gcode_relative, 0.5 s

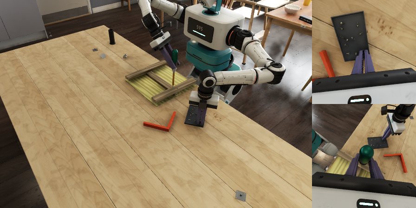R 418 101 197, -22 57 -79, 93 36 0, 32. L 469 368 17, 0 0 -100, -57 82 0, 6. Base. Camera 1138 889 839, -46 -61 -65, -80 60 -1

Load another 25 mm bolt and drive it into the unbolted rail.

T1 G91 G1 X0.0 Y0.0 Z0.0 A0.0 B0.0 C0.0 S0.2
T2 G91 G1 X-3.5 Y-2.4 Z-0.9 A0.0 B0.0 C0.0 S7.9
